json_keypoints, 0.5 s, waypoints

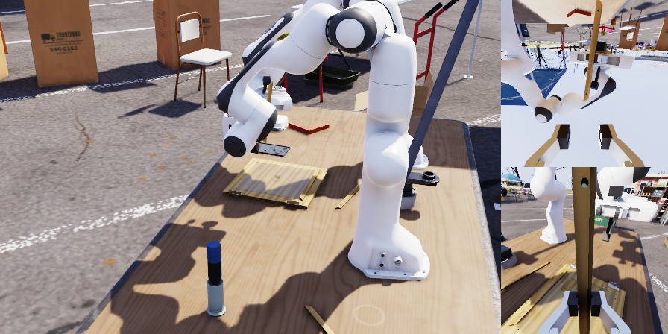R 493 -95 244, -39 90 -20, 91 41 5, 13. L 470 83 301, 0 -100 0, 100 0 0, 32. Camera 34 1705 901, 25 -87 -43, -96 -28 0
{"right": {"points": [540.5, -203.0, 267.8, 478.0, -102.2, 243.1, 508.5, -88.5, 244.7]}, "left": {"points": [469.8, 203.1, 300.5, 496.0, 83.1, 300.6, 443.9, 83.1, 300.6]}}

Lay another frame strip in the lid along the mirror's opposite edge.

{"right": {"points": [472.8, -135.2, 259.3, 455.4, -15.4, 257.9, 487.0, -15.0, 258.1]}, "left": {"points": [469.4, 200.2, 300.2, 495.6, 80.2, 300.2, 443.5, 80.1, 300.1]}}
